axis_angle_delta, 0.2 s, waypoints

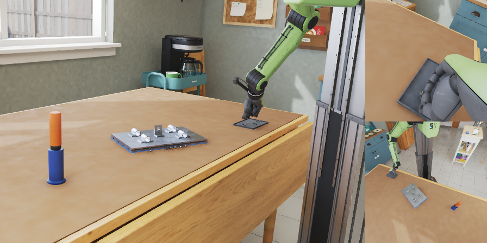R 20 -542 26, 23 -12 -96, -65 -76 -6, 0, tips 18 39 107, 19 53 108, 6 45 63, -10 43 56. Base. Camera 665 1138 466, -21 -94 -25, -98 20 5

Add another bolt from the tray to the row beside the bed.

position: 2.6 -0.2 0.9; rotation: 0.21 -0.09 0.97 8.9; thumb: 0.1 0.4 -0.2; index: 0.1 -0.5 -0.3; middle: 0.0 0.0 0.0; ring: 0.0 0.0 0.0
